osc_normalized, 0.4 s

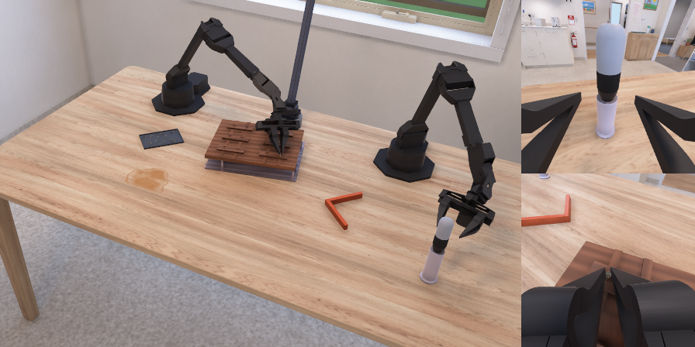R 301 84 79, 63 41 -66, 59 -80 7, 6. L 525 667 143, 92 -27 -29, -28 -96 -1, 62. Camera 1721 614 1085, -74 -31 -59, -42 91 4

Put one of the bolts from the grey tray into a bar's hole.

[0.002, 0.000, 0.002, -0.002, -0.002, -0.003, 0.37, 0.000, 0.000, 0.000, 0.000, 0.000, 0.000, -0.89]
